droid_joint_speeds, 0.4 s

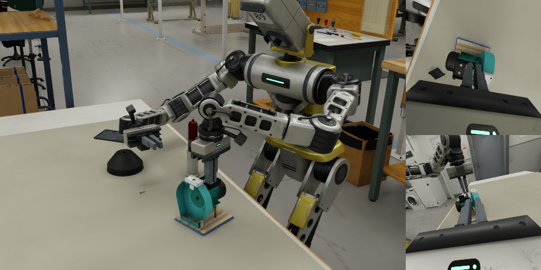R joints 39 37 -33 79 136 -61 98, 528 -107 173, 17 99 3, 99 -17 0, 10. L joints 82 25 -71 79 80 -104 150, 516 121 144, 0 0 -100, 99 13 0, 6. Torso joints 327. Base. Camera 1278 920 724, -62 -68 -38, -74 67 1

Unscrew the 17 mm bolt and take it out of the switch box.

[0.00, 0.00, 0.00, 0.00, 0.00, 0.00, 0.00, 0.91, 0.00, 0.00, 0.00, 0.00, 0.00, 0.00, 0.00, 0.97, 0.000, 0.000, 0.000, 0.000]
